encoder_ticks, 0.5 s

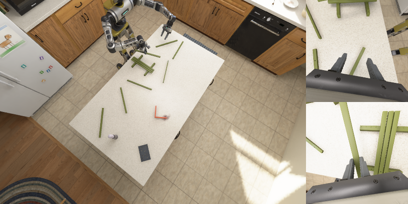R joints 83 42 -83 102 81 -79 42, 485 -135 134, 18 18 -97, 30 -95 -12, 17. L joints 68 37 -56 73 96 -92 -76, 525 162 148, -8 -52 -85, -95 29 -9, 60. Torso joints 354. Base. Camera 1098 -901 1364, -15 26 -95, 80 59 4
2991,2531,1104,3207,2975,1153,2529,17,2821,2468,1413,2884,3142,1006,1188,60,354,0,0,2048

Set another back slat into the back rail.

3007,2397,953,3135,2794,958,2754,0,2846,2400,1305,2795,3003,960,1020,60,356,0,0,2048
